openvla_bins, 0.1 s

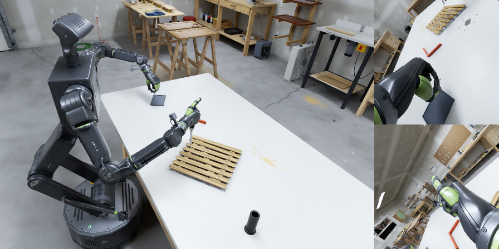R 13 -100 1207, -13 -68 73, 99 -16 2, 0, tips 66 94 79, 22 35 64, 5 32 58, -12 29 53, -27 35 68. L -231 -215 1663, -4 82 57, -79 -37 49, 0, tips 18 -40 106, 19 -53 108, 6 -44 69, -10 -41 62, -22 -40 55. Base. Camera 942, 4 -81 -59

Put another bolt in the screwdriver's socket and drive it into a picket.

134 143 120 128 132 131 1 128 128 128 128 128 128 128 128 128 128 128 128 128 128 128 128 124 121 130 119 122 0 128 128 128 128 128 128 128 128 128 128 128 128 128 128 128 128 128 128
